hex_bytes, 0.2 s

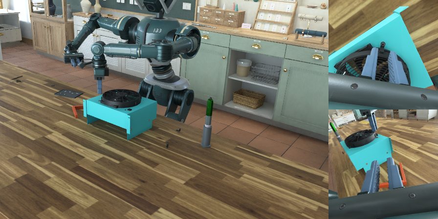R -474 547 1941, 39 16 -91, -92 0 -40, 15. L -288 580 1614, 0 100 0, -16 0 99, 20. Base. Camera 770, 2 38 92, 100 -5 0

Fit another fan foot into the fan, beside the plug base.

800800800800800800DC7801803749800800800D0E800800800
